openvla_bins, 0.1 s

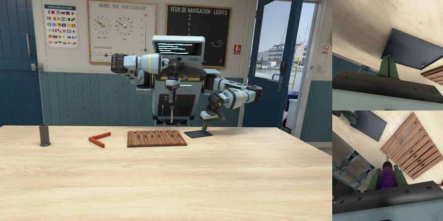R 37 -61 1253, -4 97 23, -41 20 -89, 34. L 240 110 1324, -22 81 54, -87 9 -49, 2. Base. Camera 1194, 4 -97 -23

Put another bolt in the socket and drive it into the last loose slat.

132 128 128 128 127 128 0 128 126 127 135 106 120 0 128 128 128
